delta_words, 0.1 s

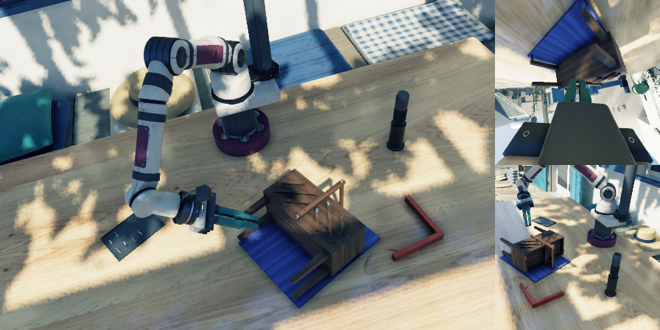R -106 805 549, 80 60 10, 7 -26 96, 6. Camera 947, -11 74 66, 99 14 0

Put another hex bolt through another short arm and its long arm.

R right 51 up 10 near 3 tipnear 3 ccw 5 tipright 9 close 6
